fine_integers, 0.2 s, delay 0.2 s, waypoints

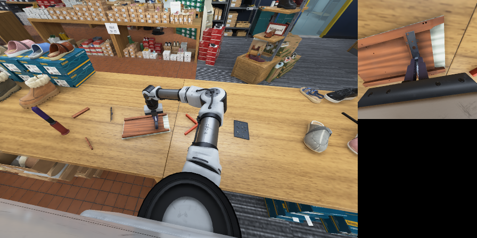R 742 250 61, -1 0 -100, 33 -94 0, 7. Base. Head 9 50. Camera 246 12 689, 64 10 -77, 16 -99 0
74174,24990,6113,-30962,-5262,112,679,0,0,0,1565,8715

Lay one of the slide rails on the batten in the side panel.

74275,25680,5080,-30822,-5683,-9,0,-15,-24,2,1556,8712
